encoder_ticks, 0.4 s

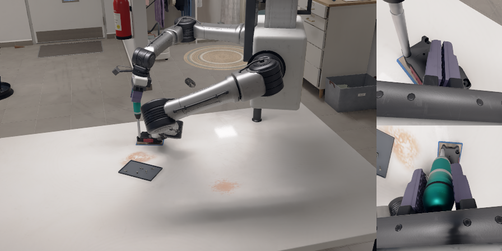R joints 91 19 -97 93 78 -74 -124, 565 -8 223, 24 10 -96, 36 -93 -1, 32. L joints 75 20 -124 102 -27 -52 -63, 520 -31 68, 75 -58 -33, -62 -79 -1, 1. Torso joints 330. Base. Camera 62 1578 948, 16 -87 -46, -99 -17 -2
3080,2265,943,3108,2933,1206,635,32,2897,2271,639,3206,1744,1456,1335,1,330,0,0,2048

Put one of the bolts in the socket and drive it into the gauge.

3063,2267,974,3111,2921,1179,631,0,2901,2272,636,3212,1755,1455,1330,6,325,0,0,2048
